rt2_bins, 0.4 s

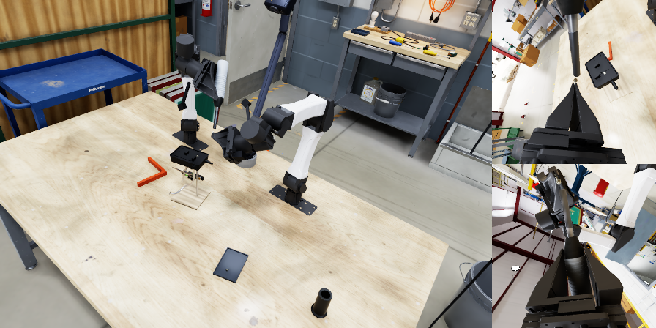R 272 57 427, -5 99 -15, -80 -13 -58, 36. L 336 109 339, 33 -85 -42, -66 11 -74, 1. Camera 1019 725 921, -65 -46 -60, -63 77 9

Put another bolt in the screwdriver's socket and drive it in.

0 128 128 128 128 128 128 168 122 127 129 128 129 128 255
